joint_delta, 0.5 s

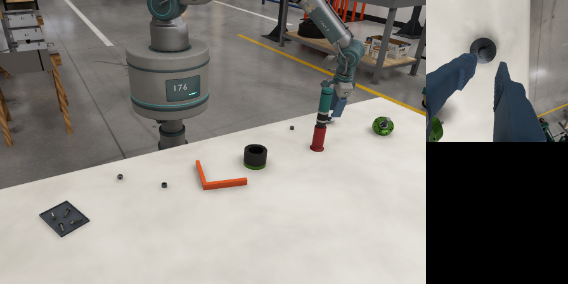R joints -44 69 66 20 52 -32, 463 512 53, -25 14 -96, -84 46 29, 32. Torso joints 255. Base. Camera 1380 -500 635, -77 40 -50, 46 89 1

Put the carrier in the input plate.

R510501525504481476491
